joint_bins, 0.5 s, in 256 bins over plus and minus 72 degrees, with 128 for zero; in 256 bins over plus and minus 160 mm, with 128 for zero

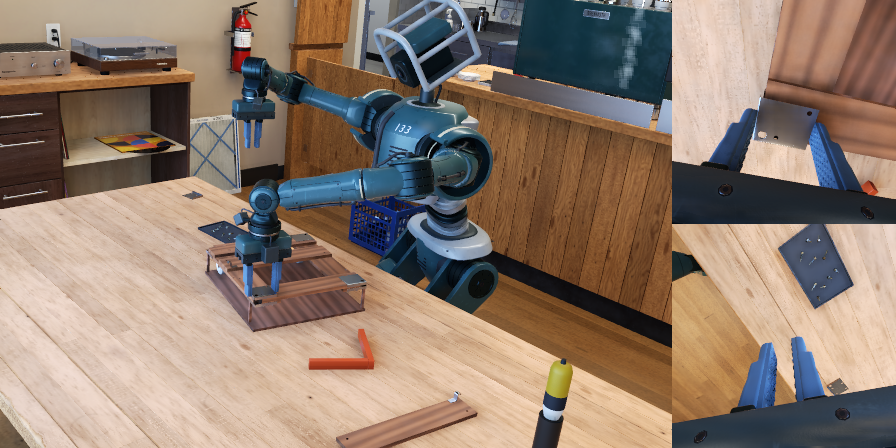R joints 100 56 -77 107 -78 108 -40, 420 -259 250, 0 0 -100, 100 5 0, 16. L joints 102 42 -115 72 -76 77 122, 559 315 92, -1 0 -100, -99 -11 1, 51. Torso joints 307. Base. Camera 1005 1677 803, -38 -85 -36, -92 38 8

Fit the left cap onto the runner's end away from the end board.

128 128 128 128 128 128 128 37 128 128 128 129 128 127 129 96 128 128 128 128
